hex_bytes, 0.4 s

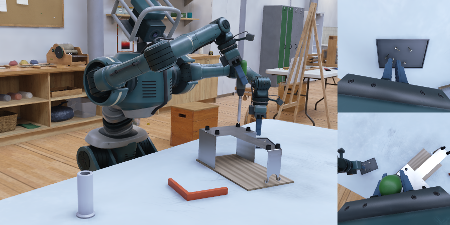R 275 174 1464, 46 89 -5, -9 -1 -100, 32. L 392 420 1696, 0 100 0, -15 0 -99, 10. Base. Camera 465, 0 20 98, 100 -2 0

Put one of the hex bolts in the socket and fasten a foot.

7DE7F47EC800800800FFF800800800800800800E8C800800800
